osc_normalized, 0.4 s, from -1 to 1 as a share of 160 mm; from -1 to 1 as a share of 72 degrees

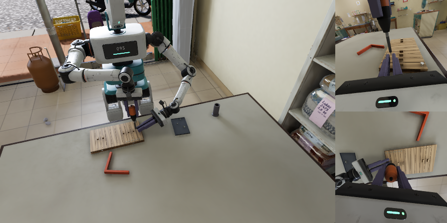R 477 -3 952, -1 1 -100, -23 -97 0, 38. L 471 18 819, 23 -94 -25, -97 -24 -1, 9. Base. Camera 1398 -36 1761, -73 18 -66, 26 97 -2

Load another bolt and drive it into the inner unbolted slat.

[0.113, -0.216, -0.040, 0.000, 0.000, 0.088, 0.57, -0.022, 0.297, 0.018, 0.202, -0.222, -0.103, 0.85, 0.000, 0.000, 0.000]
